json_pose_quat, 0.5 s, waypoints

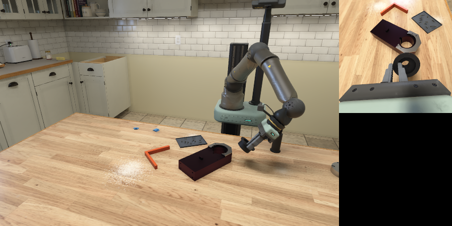R 637 128 115, 13 -61 -78, -99 -12 -7, 13. Base. Camera 1518 95 608, -87 -32 -38, -34 94 -2
{"arm": {"position": [0.637, 0.128, 0.115], "rotation": [0.193, 0.700, -0.633, 0.268], "gripper": 0.013}, "base": [0.000, 0.000, 0.000]}

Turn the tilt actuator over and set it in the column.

{"arm": {"position": [0.633, 0.040, 0.116], "rotation": [0.089, 0.637, -0.762, 0.075], "gripper": 0.000}}
